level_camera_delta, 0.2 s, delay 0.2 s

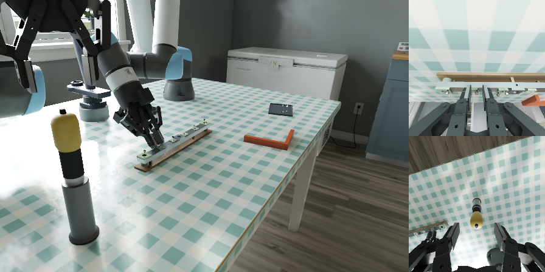R -176 66 345, 0 100 1, -75 0 -67, 63. L -124 290 666, 50 81 -31, 52 1 85, 21. Camera 342, 1 39 92, 100 -3 0

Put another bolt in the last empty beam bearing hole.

R500500500500500500500 L500499499
